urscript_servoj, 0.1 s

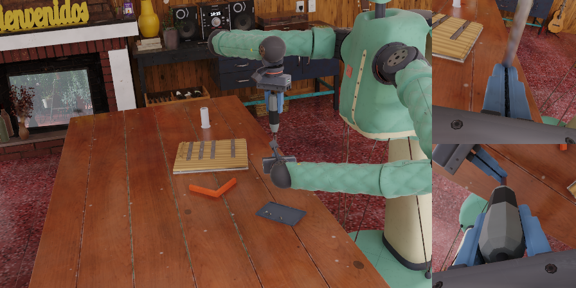R joints 96 11 -82 114 98 -96 59, 537 181 1086, 1 0 -100, 71 -71 1, 34. L joints 51 72 -74 122 -23 49 -98, 542 194 908, -17 -97 -14, -98 18 1, 2. Torso joints 630. Camera 1000 1741 1659, -14 -91 -39, -98 19 -8
servoj([1.6709, 0.2006, -1.4242, 1.9917, 1.7116, -1.6827, 1.0212]) # right
rq_move(177) # right
servoj([0.8823, 1.2518, -1.2832, 2.1224, -0.3945, 0.8584, -1.7165]) # left
rq_move(251) # left
set_torso([0.630])

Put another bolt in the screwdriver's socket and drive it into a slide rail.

servoj([1.6701, 0.2016, -1.4206, 1.9909, 1.7153, -1.6811, 1.0204]) # right
rq_move(255) # right
servoj([0.8827, 1.2516, -1.2838, 2.1227, -0.3964, 0.8568, -1.7153]) # left
rq_move(218) # left
